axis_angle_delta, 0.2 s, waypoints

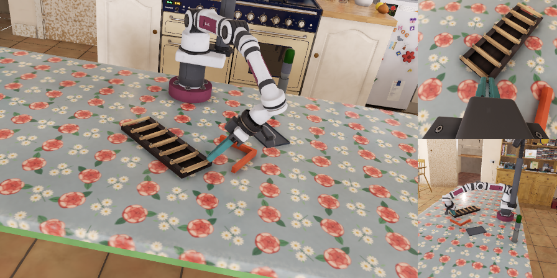R 478 148 39, -3 -56 -83, -100 8 -2, 6. Camera 1395 191 644, -86 -6 -51, -13 98 12

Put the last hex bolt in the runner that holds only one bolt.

position: 0.0 0.0 -0.4; rotation: -0.32 0.58 0.75 0.5; gripper: 0.5
